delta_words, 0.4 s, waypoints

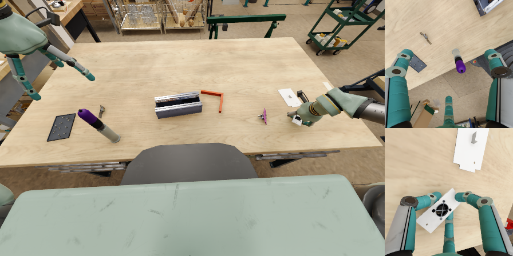R 541 540 371, 29 88 37, 95 -24 -20, 31, tips 0 -25 146, 19 11 145, -20 13 145. L -391 261 321, 0 100 0, 100 0 5, 142, tips 0 82 147, 71 -41 147, -71 -41 147. Base. Camera 566, 0 87 49, 100 0 0

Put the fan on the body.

R left 31 up 49 away 6 ccw 3 tipleft 1 close 15t500502500i495498498m504497499 L right 0 tipaway 0 B500500500
